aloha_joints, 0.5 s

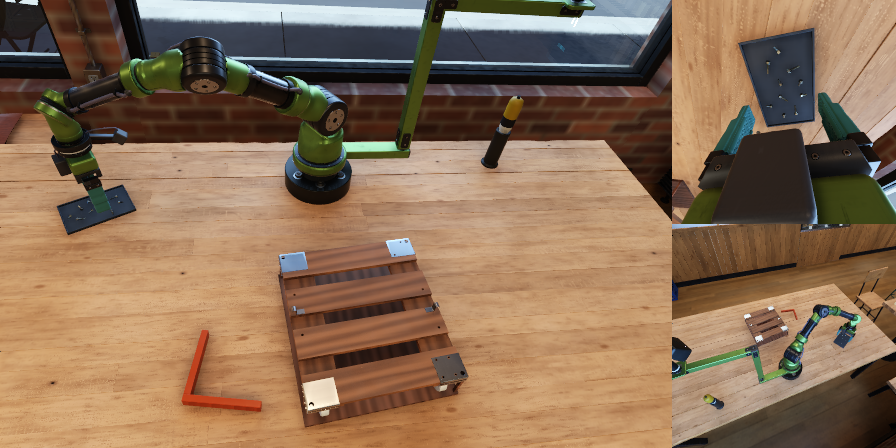R joints 56 53 -43 78 16 75 -64, 77 -510 53, 0 0 -100, -87 -49 0, 92. Camera 837 -120 778, -66 14 -74, 12 99 8
[0.983, 0.920, -0.744, 1.353, 0.275, 1.309, -1.119, 0.98]

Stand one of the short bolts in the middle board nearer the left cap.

[0.970, 0.941, -0.774, 1.349, 0.301, 1.317, -1.129, 0.98]
